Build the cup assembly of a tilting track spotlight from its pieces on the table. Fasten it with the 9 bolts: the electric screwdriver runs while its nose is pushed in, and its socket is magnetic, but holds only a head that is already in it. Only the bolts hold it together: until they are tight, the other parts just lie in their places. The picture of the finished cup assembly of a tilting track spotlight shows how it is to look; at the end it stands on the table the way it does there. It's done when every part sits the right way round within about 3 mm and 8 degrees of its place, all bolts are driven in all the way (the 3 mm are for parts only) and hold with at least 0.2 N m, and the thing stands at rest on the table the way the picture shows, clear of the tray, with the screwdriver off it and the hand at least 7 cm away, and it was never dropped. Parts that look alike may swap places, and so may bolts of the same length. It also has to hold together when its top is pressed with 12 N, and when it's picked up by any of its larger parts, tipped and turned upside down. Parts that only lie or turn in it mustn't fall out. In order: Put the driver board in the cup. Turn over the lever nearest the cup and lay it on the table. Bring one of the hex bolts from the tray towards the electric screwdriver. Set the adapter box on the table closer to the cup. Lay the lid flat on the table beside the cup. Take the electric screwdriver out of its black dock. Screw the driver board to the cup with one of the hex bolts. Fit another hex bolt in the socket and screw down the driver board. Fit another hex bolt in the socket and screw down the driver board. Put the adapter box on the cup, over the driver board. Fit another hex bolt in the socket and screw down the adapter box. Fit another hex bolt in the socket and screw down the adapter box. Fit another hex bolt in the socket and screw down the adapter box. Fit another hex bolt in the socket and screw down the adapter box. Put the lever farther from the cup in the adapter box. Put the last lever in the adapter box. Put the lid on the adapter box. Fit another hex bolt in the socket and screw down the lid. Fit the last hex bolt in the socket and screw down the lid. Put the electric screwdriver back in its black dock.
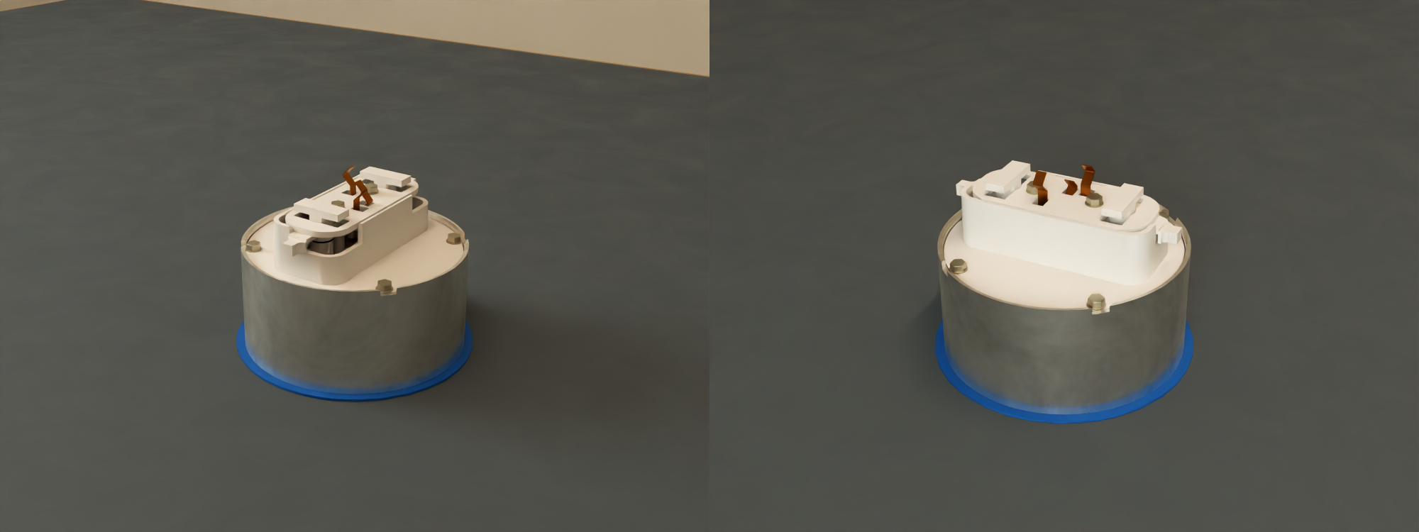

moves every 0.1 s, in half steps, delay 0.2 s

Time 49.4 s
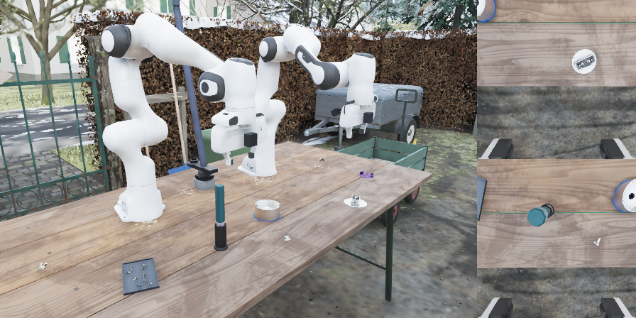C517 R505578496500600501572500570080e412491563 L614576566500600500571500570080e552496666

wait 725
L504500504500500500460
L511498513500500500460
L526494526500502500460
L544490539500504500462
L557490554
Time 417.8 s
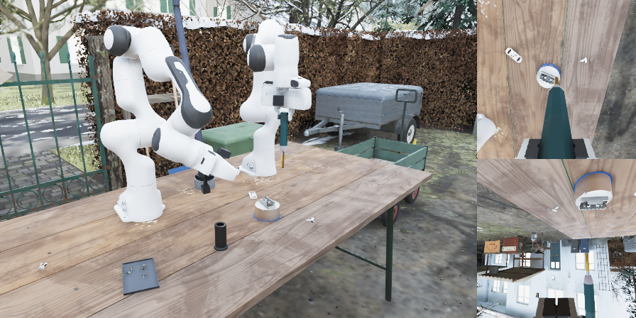C517 R506597523584542534462499593002e412492572 L545560564500600499576499435028e536491683

R541576547507500480500
R530578536507500484500
R520570527505500488500
R513558521504500492500
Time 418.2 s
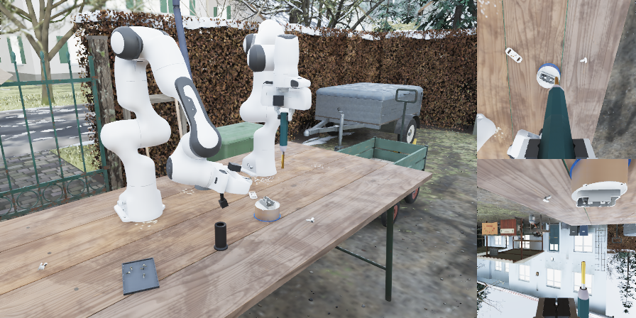C517 R515612533589527536462500593002e425494551 L545560564500600499576499435028e536491683

R507534512502500496500
hold
hold
hold
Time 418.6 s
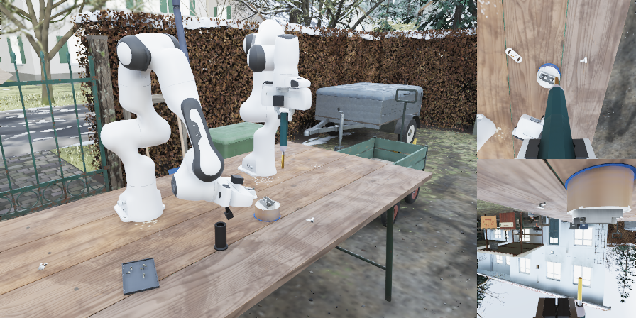C517 R517620536590523537462500593002e431499540 L545560564500600499576499435028e536491683

hold
L498498500
L490500493
L481502485
L468502472
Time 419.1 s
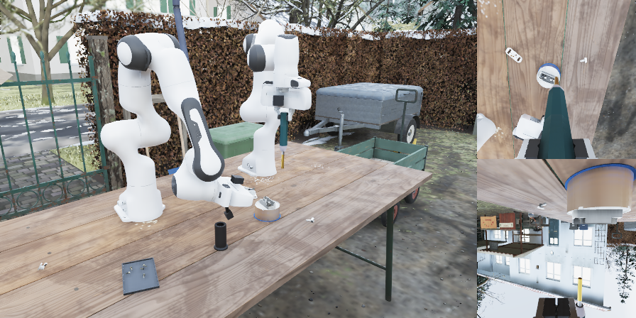C517 R517620536590523537462500593002e431499540 L544560564500600499576499435028e536491683

L456502459
L443504446
L434506438
L424508433
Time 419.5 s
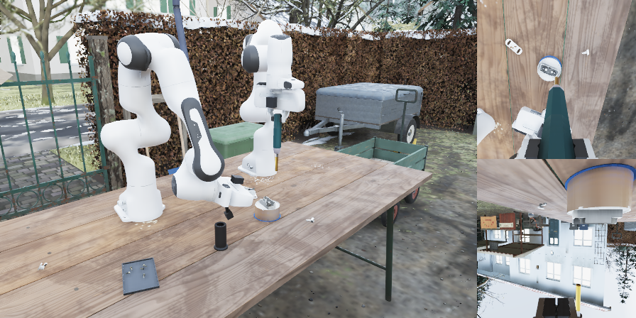C517 R517620536590523537462500593002e431499541 L535561555500600499576500435028e535493674

L424510433
L433510442
L445508451
L462508466
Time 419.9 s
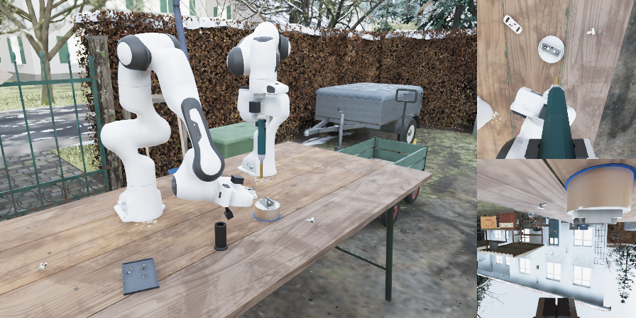C517 R517620536590523537462500593002e431499541 L520563541500600500576500435028e534497660

L475508480498500500500
L488504493
hold
L502498500
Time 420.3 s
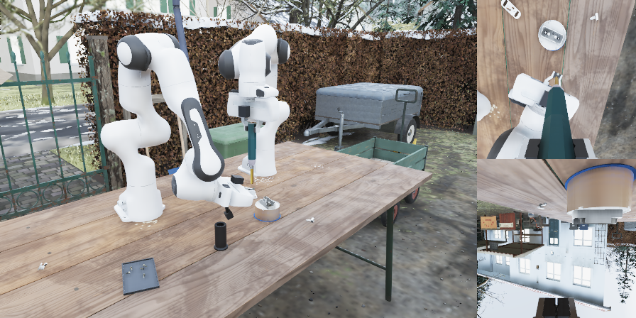C517 R517620536590523537462500593002e431499540 L514565536501600499576499435028e533499655

hold
hold
L500498500
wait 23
L504502500
L506504502
L510510505500498500500
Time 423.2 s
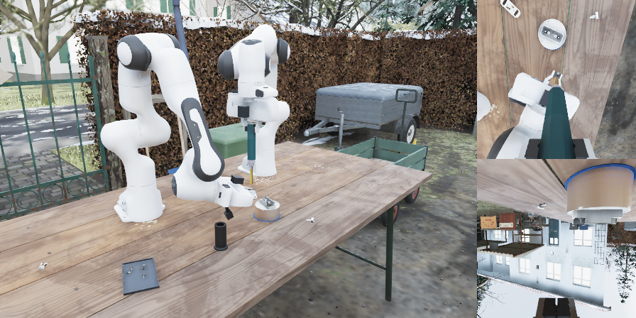C517 R517620536590523537462500593002e431499540 L514565536501600499576499435028e533499655

L510510505
L508512502500498500500
L502508500
L500506500
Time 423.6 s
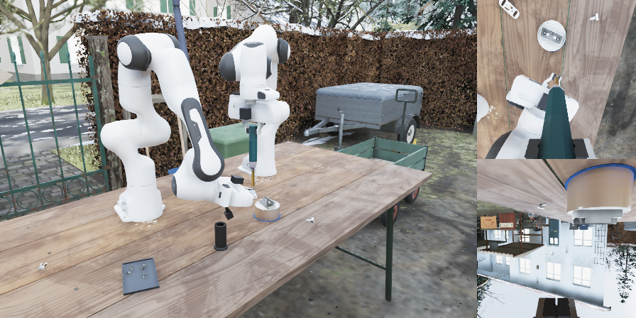C517 R517620536590523537462500593002e431499540 L516567537501600499576499436028e533499655

L500502500
L500502500
L500502500
L500502500
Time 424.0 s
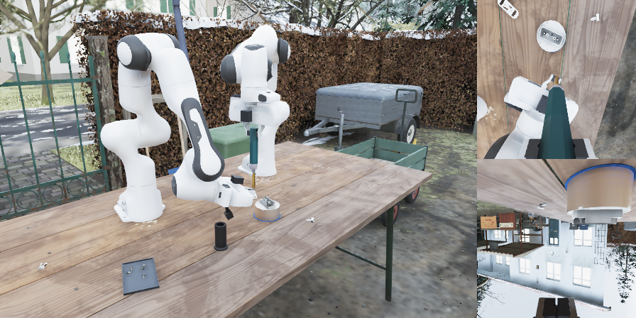C517 R517620536590523537462500593002e431499540 L516569537500600499577499436028e533499655

L498502500
hold
hold
hold
